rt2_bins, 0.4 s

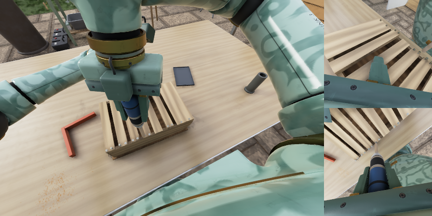R 334 -26 238, -17 10 -98, -49 -87 0, 32. L 461 -79 96, -63 -53 -57, -64 77 0, 0. Base. Head -24 57. Camera 195 -28 455, 50 -22 -84, -41 -91 0

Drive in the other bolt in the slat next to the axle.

0 128 128 128 128 128 128 204 128 128 128 128 128 128 255 128 128 128 128 128
